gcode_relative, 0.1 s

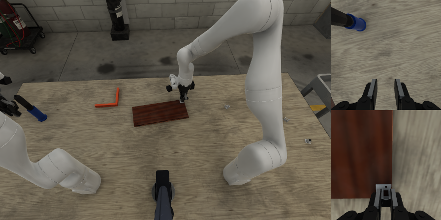R 492 -136 45, 0 0 -100, 99 13 0, 12. L 301 599 252, 0 0 -100, -21 -98 0, 26. Camera -90 -4 813, 55 -3 -84, -5 -100 0

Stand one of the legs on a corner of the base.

T1 G91 G1 X0.0 Y0.0 Z0.0 A0.0 B0.0 C0.0 S24.3
T2 G91 G1 X0.0 Y0.0 Z0.0 A0.0 B0.0 C0.0 S25.2
